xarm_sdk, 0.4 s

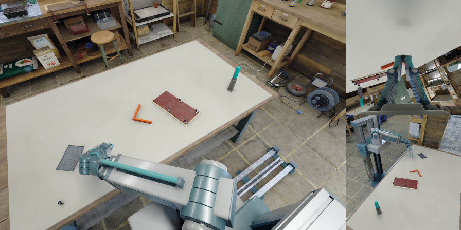R 543 193 93, 58 -37 -73, 75 58 31, 7. Base. Camera 18 130 902, 51 -33 -79, -54 -84 0
arm.set_servo_cartesian([542.7, 192.8, 93.0, 156.6, 37.6, 112.5])
arm.set_gripper_position(58)
base.move(0.0, 0.0, 0.0)

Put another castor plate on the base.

arm.set_servo_cartesian([600.1, 92.9, 95.0, 154.3, 22.1, 85.4])
arm.set_gripper_position(0)
